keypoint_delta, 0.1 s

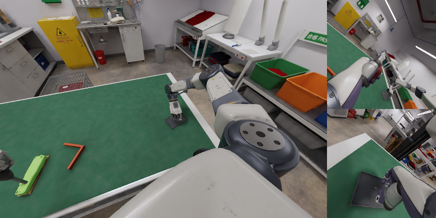R 101 650 489, 1 100 -9, 29 -9 -95, 6, tips 17 32 106, 18 62 108, 6 44 74, -10 40 66, -21 39 59. L -421 305 97, 88 0 48, 48 0 -88, 0, tips 67 -95 78, 21 -43 85, 5 -39 80, -11 -36 75, -30 -51 80. Base. Head -39 48. Camera 675, 0 75 67, 100 0 0

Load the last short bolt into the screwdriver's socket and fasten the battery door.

R503505500499500504501500496t500500500i500500500m500500500r500500500l500500499 L500499500501501500501501500t497499501i500500493m501499495r500500497l500500499 B500500500
